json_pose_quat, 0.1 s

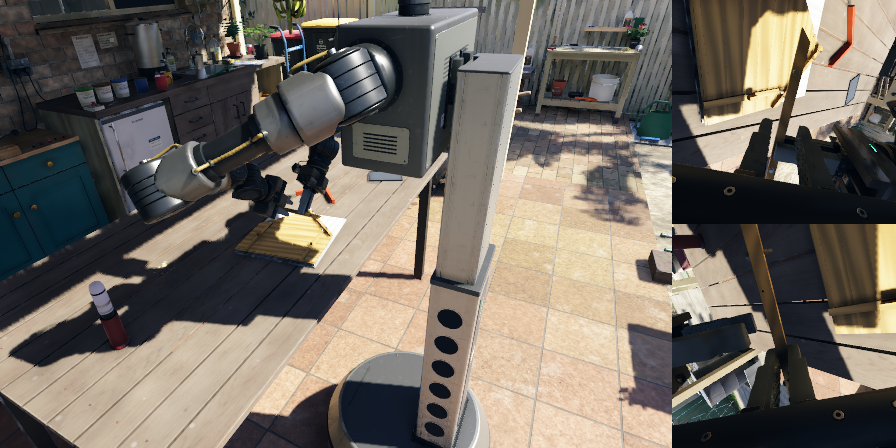R 365 -9 177, 0 70 -71, 0 -71 -70, 9. L 400 22 195, 0 -71 -71, 0 -71 71, 25. Base. Camera -241 881 767, 42 -75 -51, -88 -46 -4
{"right": {"position": [0.365, -0.009, 0.177], "rotation": [0.381, -0.925, 0.000, 0.000], "gripper": 0.009}, "left": {"position": [0.400, 0.022, 0.195], "rotation": [0.383, 0.924, 0.000, -0.001], "gripper": 0.025}, "base": [0.000, 0.000, 0.000]}

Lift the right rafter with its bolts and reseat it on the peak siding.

{"right": {"gripper": 0.000}, "left": {"position": [0.400, 0.011, 0.183], "rotation": [0.383, 0.924, 0.001, 0.000]}}
